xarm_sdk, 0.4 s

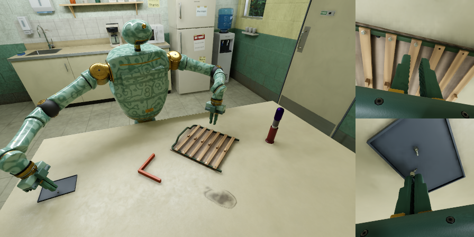R 468 -589 39, 11 32 -94, -89 45 5, 2. L 496 283 82, 9 -17 -98, 90 44 0, 15. Base. Camera 1150 -319 692, -73 40 -55, 50 87 -3
right.set_servo_cartesian([467.8, -589.0, 39.3, 176.7, 19.5, -118.1])
right.set_gripper_position(18)
left.set_servo_cartesian([496.4, 282.6, 81.7, 179.8, 11.0, 115.8])
left.set_gripper_position(116)
base.move(0.0, 0.0, 0.0)

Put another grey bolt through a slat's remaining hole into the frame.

right.set_servo_cartesian([467.9, -523.1, 50.1, 191.3, 21.4, -81.9])
right.set_gripper_position(37)
left.set_servo_cartesian([496.1, 276.7, 89.9, 179.7, 11.2, 115.3])
